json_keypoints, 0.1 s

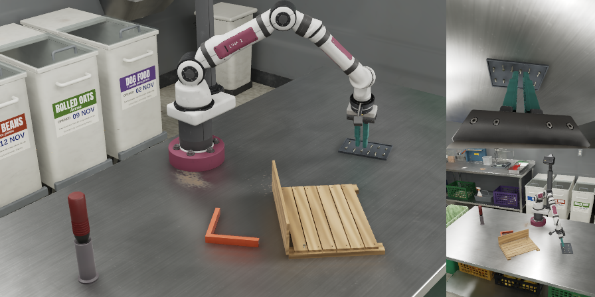R 367 338 40, -10 25 -96, -94 -33 1, 10. Camera 1293 -1259 952, -61 65 -45, 74 67 -3
{"arm": {"points": [378.8, 307.8, 155.2, 381.4, 343.3, 39.7, 353.0, 333.3, 39.9]}}

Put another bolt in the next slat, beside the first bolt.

{"arm": {"points": [378.1, 310.4, 144.0, 380.4, 346.9, 28.7, 352.1, 336.4, 28.8]}}
